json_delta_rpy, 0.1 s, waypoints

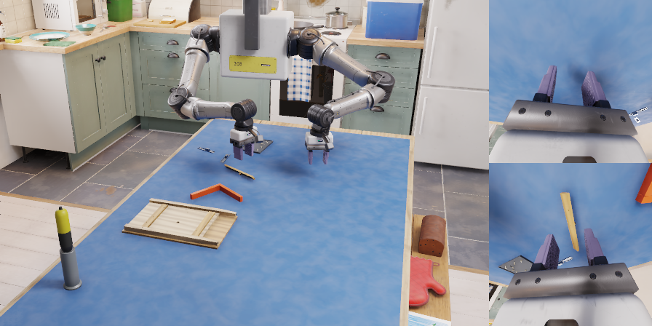R 518 54 93, -1 0 -100, 84 -55 -1, 45. L 480 329 80, 1 -1 -100, 26 -97 1, 45. Base. Camera 2311 445 877, -89 -19 -41, -21 98 0

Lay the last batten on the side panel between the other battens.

{"right": {"position": {"x": -4.6, "y": -14.4, "z": -9.2}, "rotation": {"roll": 4.2, "pitch": 6.0, "yaw": 0.2}, "grip": 0.18}, "left": {"position": {"x": 0.3, "y": -0.6, "z": 0.2}}, "base": {"forward": 0.5, "left": 0.0, "turn_left": 0.0}}
